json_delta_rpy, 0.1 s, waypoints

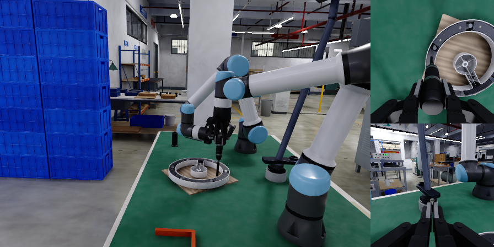R 254 -123 174, -87 50 0, 50 87 1, 2. L 315 118 234, 1 -2 -100, 77 -64 2, 29. Camera 462 1150 542, 1 -97 -23, -100 -2 3

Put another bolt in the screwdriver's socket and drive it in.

{"right": {"position": {"x": 0.0, "y": 0.1, "z": 0.1}, "grip": 0.00}, "left": {"position": {"x": 0.0, "y": 0.0, "z": -4.0}, "rotation": {"roll": -0.1, "pitch": 0.1, "yaw": 0.0}, "grip": 0.00}}
